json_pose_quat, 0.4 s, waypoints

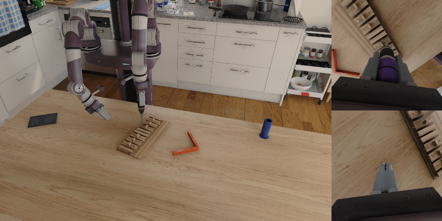R 425 47 68, -21 49 -85, 55 77 31, 2. L 397 236 180, 1 -1 -100, -86 -52 -1, 36. Base. Camera 1396 602 876, -79 -19 -58, -23 97 0
{"right": {"position": [0.425, 0.047, 0.068], "rotation": [0.172, -0.257, -0.926, -0.217], "gripper": 0.002}, "left": {"position": [0.397, 0.236, 0.180], "rotation": [0.001, -0.871, 0.491, -0.007], "gripper": 0.036}, "base": [0.000, 0.000, 0.000]}

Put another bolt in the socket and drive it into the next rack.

{"right": {"position": [0.442, 0.150, 0.074], "rotation": [0.260, -0.581, -0.753, -0.166], "gripper": 0.000}, "left": {"position": [0.397, 0.237, 0.178], "rotation": [0.001, -0.871, 0.491, -0.005], "gripper": 0.026}}
